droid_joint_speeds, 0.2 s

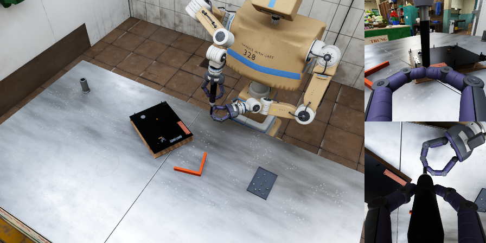R joints 131 4 -115 89 -68 39 73, 399 -102 256, 1 1 -100, -19 98 1, 22, tips 0 -20 145, 0 19 146. L joints 27 8 -89 94 44 -17 111, 403 -103 119, 76 -65 -3, -65 -76 0, 0, tips 0 8 130, 0 -5 131. Torso joints 459. Base. Camera 1356 362 1270, -55 -37 -75, -55 83 0

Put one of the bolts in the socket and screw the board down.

[0.00, 0.00, 0.00, 0.00, 0.00, 0.00, 0.00, 0.94, 0.000, 0.000, 0.000, 0.000, 0.000, 0.000, 0.00, 0.00, 0.00, 0.00, 0.00, 0.00, 0.00, 0.98, 0.000, 0.026, 0.001, 0.000, -0.026, 0.006, 0.000, 0.000, 0.000, 0.00]
